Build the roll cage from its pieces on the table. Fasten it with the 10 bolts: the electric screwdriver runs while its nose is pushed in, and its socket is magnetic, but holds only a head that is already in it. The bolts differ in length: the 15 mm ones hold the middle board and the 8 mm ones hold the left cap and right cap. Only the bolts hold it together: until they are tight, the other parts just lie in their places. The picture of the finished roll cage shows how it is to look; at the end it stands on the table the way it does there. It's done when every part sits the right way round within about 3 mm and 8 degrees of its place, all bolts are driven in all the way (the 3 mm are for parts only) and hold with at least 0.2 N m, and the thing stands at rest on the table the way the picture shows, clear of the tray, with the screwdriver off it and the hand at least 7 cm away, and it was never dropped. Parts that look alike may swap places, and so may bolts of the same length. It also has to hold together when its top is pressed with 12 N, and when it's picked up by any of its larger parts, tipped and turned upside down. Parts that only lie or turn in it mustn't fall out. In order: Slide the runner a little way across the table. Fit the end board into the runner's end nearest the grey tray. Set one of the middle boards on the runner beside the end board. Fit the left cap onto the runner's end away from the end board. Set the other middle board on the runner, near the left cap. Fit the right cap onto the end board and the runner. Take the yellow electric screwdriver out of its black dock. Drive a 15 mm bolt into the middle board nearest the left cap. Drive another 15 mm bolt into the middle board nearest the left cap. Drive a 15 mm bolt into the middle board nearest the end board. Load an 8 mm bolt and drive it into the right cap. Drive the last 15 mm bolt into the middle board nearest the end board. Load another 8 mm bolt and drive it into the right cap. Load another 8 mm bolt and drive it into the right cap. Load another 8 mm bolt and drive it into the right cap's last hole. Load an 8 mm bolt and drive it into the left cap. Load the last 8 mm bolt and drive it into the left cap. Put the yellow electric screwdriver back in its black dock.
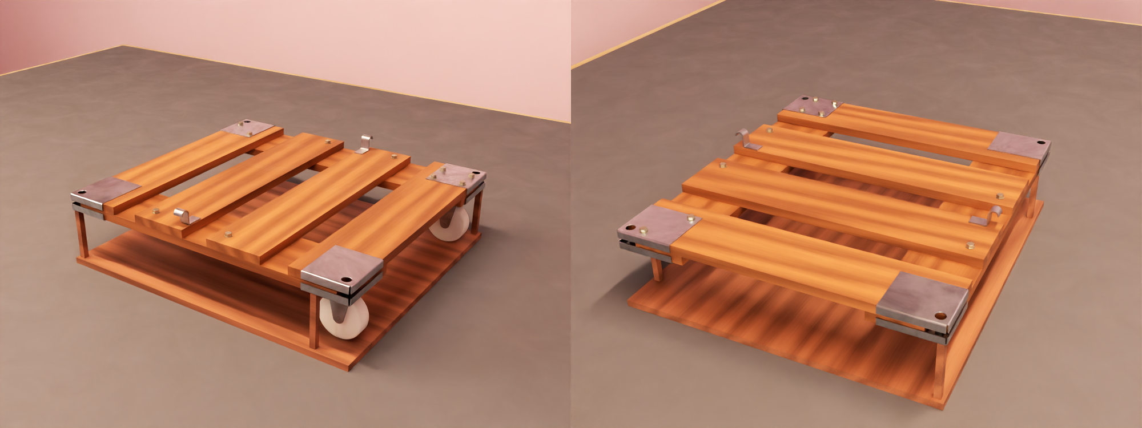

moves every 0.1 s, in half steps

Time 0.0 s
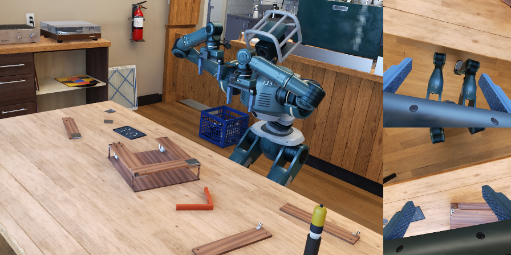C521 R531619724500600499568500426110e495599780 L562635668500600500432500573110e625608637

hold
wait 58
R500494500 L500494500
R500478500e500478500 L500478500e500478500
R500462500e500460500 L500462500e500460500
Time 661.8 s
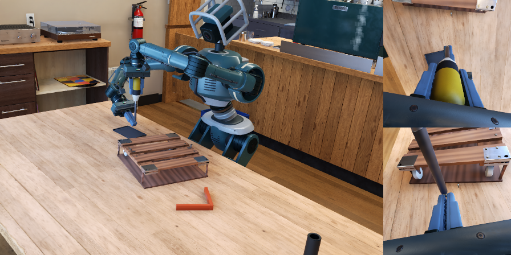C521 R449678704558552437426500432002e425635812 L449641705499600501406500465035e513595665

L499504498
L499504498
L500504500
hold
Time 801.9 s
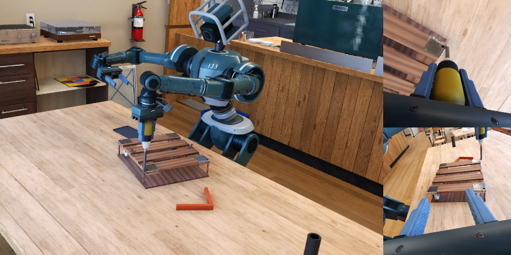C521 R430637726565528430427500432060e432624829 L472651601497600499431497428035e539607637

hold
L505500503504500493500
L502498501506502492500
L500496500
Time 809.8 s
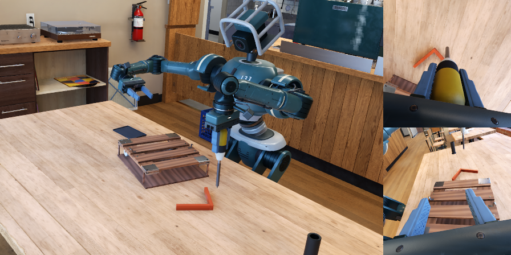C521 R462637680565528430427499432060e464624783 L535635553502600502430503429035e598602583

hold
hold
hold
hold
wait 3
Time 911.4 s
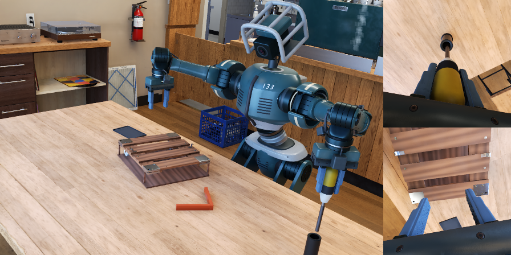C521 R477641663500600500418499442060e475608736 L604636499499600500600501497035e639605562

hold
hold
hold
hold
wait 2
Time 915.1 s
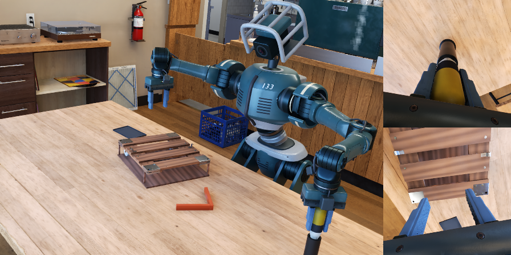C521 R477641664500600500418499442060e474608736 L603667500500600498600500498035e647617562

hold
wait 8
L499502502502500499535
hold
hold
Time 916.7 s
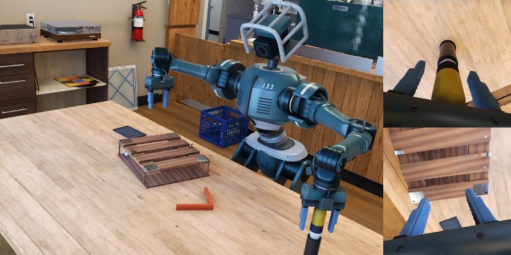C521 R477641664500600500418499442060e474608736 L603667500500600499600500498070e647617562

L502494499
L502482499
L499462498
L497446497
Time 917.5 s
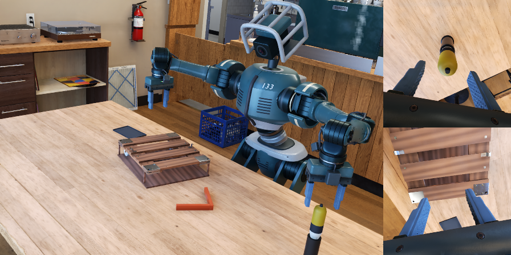C521 R477641664500600500418499442060e474608736 L603646500500600499600500497070e644611562

L500448500
L498466501
L500482500
hold
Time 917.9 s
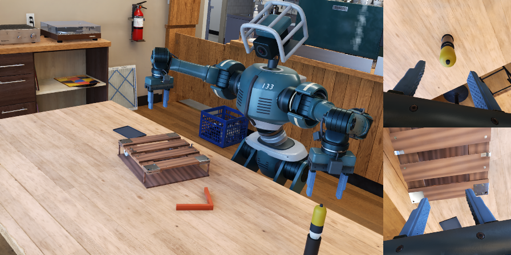C521 R477641664500600500418499442060e474608736 L603640500500600499600500498070e641608562

hold
hold
hold
hold
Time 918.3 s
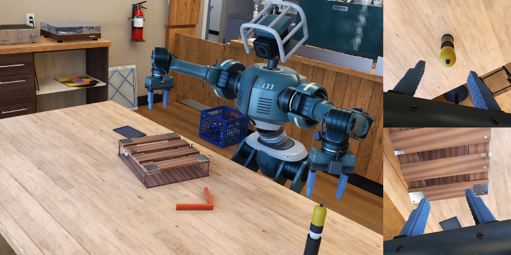C521 R477641664500600500418499442060e474608736 L603640500500600499600500498070e641608562

hold
hold
hold
hold
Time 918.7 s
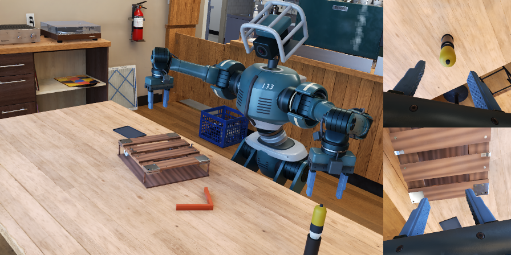C521 R477641664500600500418499442060e474608736 L603640500500600499600500498070e641608562

done
